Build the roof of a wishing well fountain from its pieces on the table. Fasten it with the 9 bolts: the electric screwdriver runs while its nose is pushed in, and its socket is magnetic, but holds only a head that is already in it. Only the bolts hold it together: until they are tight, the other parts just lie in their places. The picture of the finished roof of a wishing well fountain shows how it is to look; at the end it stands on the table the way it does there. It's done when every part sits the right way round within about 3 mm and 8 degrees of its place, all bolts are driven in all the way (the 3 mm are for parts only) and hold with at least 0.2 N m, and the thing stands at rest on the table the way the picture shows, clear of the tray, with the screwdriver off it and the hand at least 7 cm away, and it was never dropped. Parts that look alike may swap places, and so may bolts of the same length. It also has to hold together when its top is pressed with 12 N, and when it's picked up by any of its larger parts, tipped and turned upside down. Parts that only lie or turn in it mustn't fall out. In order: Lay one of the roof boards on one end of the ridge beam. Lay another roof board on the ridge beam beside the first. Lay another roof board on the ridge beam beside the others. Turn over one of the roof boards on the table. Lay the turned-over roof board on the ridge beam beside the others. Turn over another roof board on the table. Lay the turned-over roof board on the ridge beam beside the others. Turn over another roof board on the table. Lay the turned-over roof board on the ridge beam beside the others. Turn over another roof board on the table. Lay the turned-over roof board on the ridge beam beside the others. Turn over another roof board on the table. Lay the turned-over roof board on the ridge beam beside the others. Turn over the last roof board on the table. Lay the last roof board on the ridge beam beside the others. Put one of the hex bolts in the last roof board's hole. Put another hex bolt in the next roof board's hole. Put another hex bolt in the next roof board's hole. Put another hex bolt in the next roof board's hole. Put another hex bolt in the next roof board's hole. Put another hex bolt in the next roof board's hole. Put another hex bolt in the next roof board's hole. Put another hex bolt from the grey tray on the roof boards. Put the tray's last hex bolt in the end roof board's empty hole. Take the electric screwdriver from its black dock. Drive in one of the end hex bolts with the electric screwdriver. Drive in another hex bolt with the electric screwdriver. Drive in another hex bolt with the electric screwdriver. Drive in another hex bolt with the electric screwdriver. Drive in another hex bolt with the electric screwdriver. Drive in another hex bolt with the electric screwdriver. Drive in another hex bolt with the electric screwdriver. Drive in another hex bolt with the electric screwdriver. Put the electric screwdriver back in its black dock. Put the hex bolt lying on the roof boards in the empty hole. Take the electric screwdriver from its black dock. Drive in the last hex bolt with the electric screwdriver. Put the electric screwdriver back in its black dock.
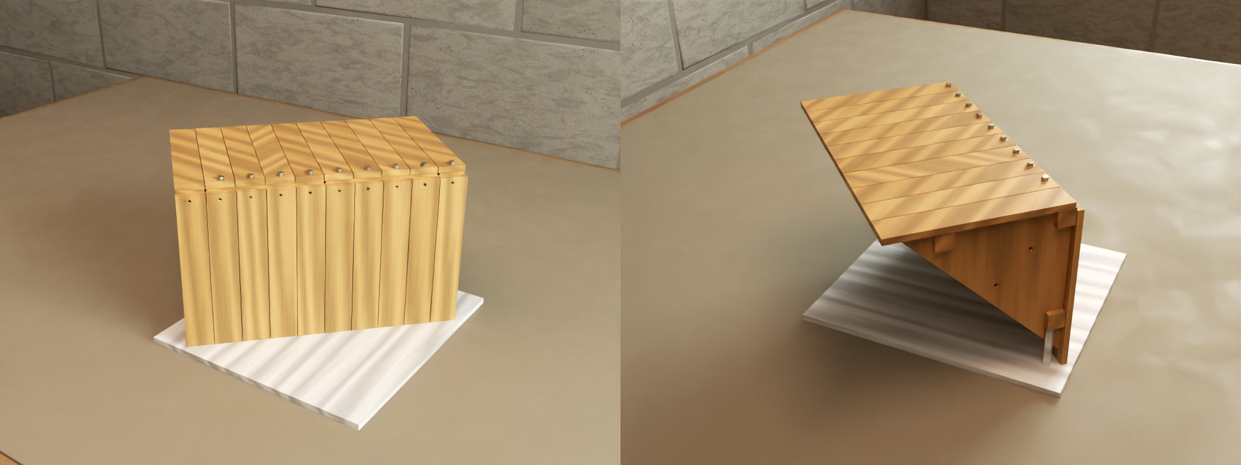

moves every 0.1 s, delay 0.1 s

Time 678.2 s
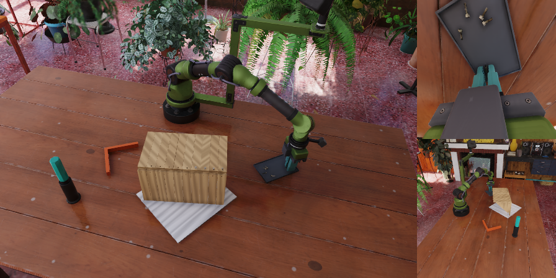C544 R586719439500600501480499598007e522631471

hold
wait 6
R497496501
R493491501
R493496501
R495506500500500500514
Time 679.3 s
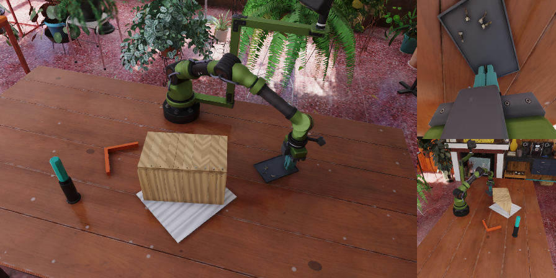C544 R584717439500600500480500598006e520628471

R498508500500500500508
hold
hold
hold
hold
